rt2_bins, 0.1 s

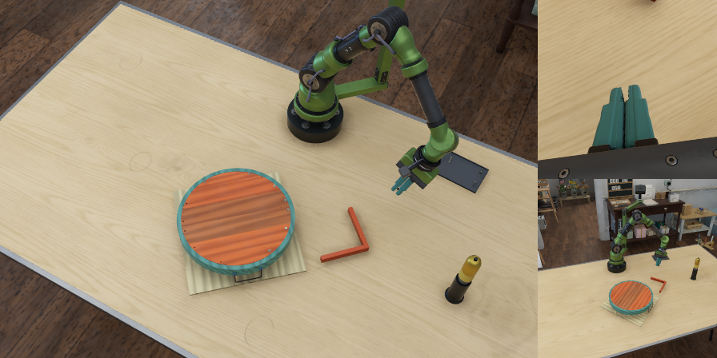R 336 126 66, -7 -35 -94, -83 -50 25, 6. Camera 1132 -463 1468, -54 15 -83, 28 96 -1

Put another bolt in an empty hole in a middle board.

0 131 110 131 121 125 124 255
